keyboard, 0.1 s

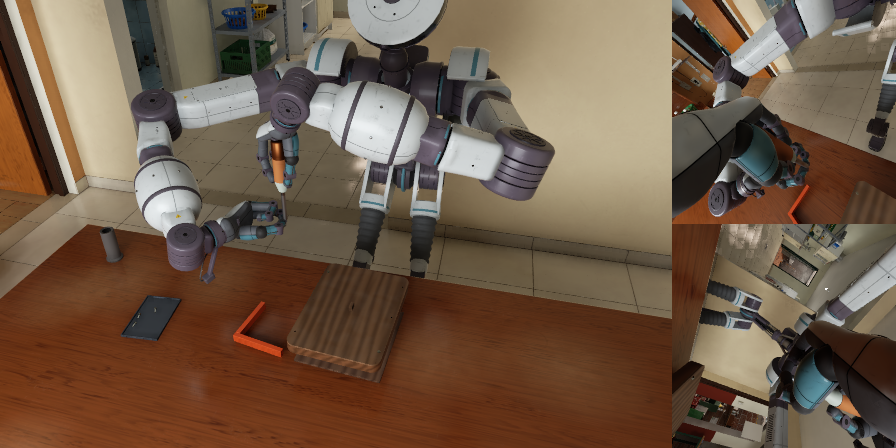R -131 728 1096, 100 4 7, -6 -10 99, 0, tips 26 51 133, 28 67 135, 9 55 83. L -136 608 1096, 2 100 -5, 63 -5 -77, 25, tips 22 -34 153, 34 -79 154, 9 -79 154. Base. Camera 971, -1 56 83, 100 2 0

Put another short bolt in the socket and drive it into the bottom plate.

L> f1 x15 index 0 -1 0
